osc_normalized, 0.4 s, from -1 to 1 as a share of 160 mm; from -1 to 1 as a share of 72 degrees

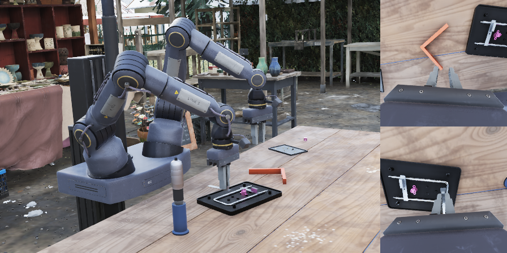R 473 -60 73, 0 -1 -100, -6 -100 1, 7. L 432 245 142, 0 0 -100, -24 -97 0, 26. Base. Camera 1277 -1310 583, -58 79 -21, 81 58 -6

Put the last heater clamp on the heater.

[0.086, 0.111, -0.149, 0.000, -0.004, -0.118, 1.00, 0.000, 0.002, -0.001, 0.000, 0.000, 0.000, 0.53, 0.000, 0.000, 0.000]
